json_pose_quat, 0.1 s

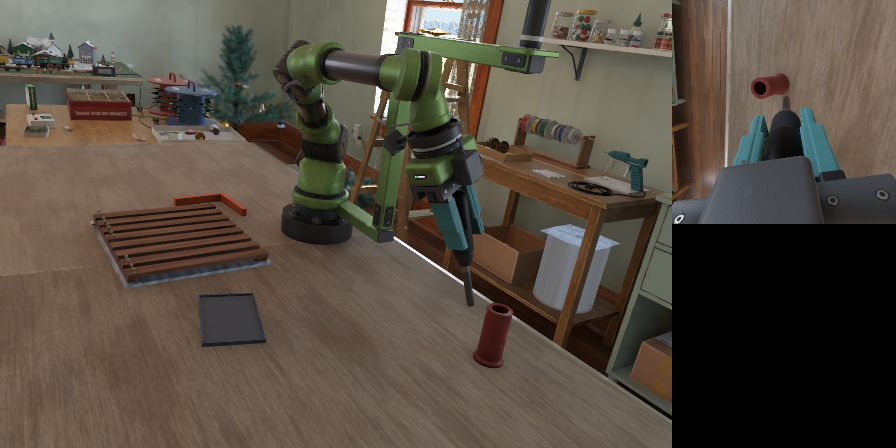R 80 548 225, -39 20 -90, 90 30 -33, 32. Camera 584 1042 476, -49 -80 -36, -87 48 11
{"arm": {"position": [0.080, 0.548, 0.225], "rotation": [0.222, -0.590, -0.775, 0.042], "gripper": 0.032}}

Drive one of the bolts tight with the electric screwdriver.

{"arm": {"position": [0.115, 0.511, 0.226], "rotation": [0.214, -0.697, -0.684, 0.007], "gripper": 0.000}}
